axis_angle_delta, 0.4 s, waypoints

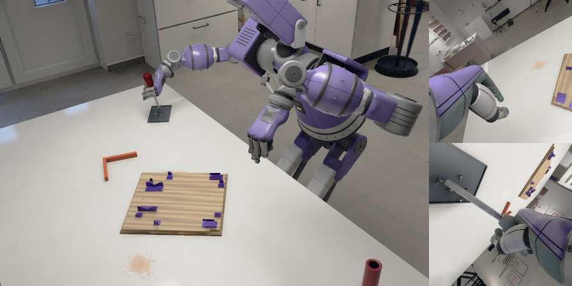R 442 -571 132, 92 -33 -22, 24 90 -36, 0, tips 35 64 102, 20 38 67, 6 38 66, -10 35 60. L 471 331 319, 0 0 -100, -97 -25 0, 5, tips 15 -32 124, 15 -62 125, 7 -44 74, -10 -41 66. Base. Camera 1052 1084 983, -43 -72 -55, -84 54 -6

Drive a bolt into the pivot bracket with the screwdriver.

right position: -0.2 -0.3 -0.4; rotation: -0.20 0.84 -0.51 0.8; thumb: -0.1 0.1 0.0; index: 0.1 0.6 -0.9; middle: -0.1 0.8 -0.6; ring: -0.1 0.9 -0.6
left position: 0.0 0.0 0.0; thumb: 0.0 0.1 0.0; middle: 0.0 0.0 0.0; ring: 0.0 0.0 0.0
base: 0.0 0.0 0.0
